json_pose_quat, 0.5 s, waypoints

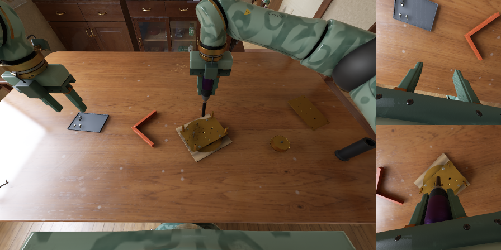R 534 -62 205, -1 0 -100, -2 -100 0, 33. L 445 334 224, 0 0 -100, -1 -100 0, 60. Base. Head 0 55. Camera 168 0 532, 57 0 -82, 0 -100 0
{"right": {"position": [0.534, -0.062, 0.205], "rotation": [0.000, -1.000, 0.008, 0.005], "gripper": 0.033}, "left": {"position": [0.445, 0.334, 0.224], "rotation": [0.000, 1.000, -0.007, 0.000], "gripper": 0.060}, "base": [0.000, 0.000, 0.000], "head": [-0.001, 0.960]}

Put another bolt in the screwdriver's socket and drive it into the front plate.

{"right": {"position": [0.502, -0.003, 0.189], "rotation": [0.000, -1.000, 0.008, 0.006], "gripper": 0.000}}
